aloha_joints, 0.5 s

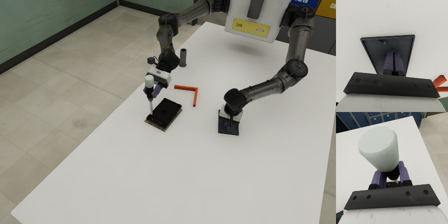R joints 82 27 -80 63 30 -45 57, 826 -215 202, 91 -2 -41, -1 -100 1, 31. L joints 74 12 -75 51 72 -90 -137, 669 111 16, -4 -1 -100, 11 -99 0, 2. Torso joints 205. Base. Camera 1404 203 865, -58 -33 -74, -50 87 0
[1.290, 0.216, -1.317, 0.895, 1.265, -1.576, -2.384, 0.02, 1.437, 0.470, -1.395, 1.103, 0.531, -0.779, 1.002, 0.33, 0.205, 0.000, 0.000, 0.000]

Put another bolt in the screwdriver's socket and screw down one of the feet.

[1.303, 0.217, -1.309, 0.901, 1.273, -1.596, -2.373, 0.05, 1.438, 0.469, -1.394, 1.102, 0.530, -0.778, 1.002, 0.01, 0.205, 0.000, 0.000, 0.000]
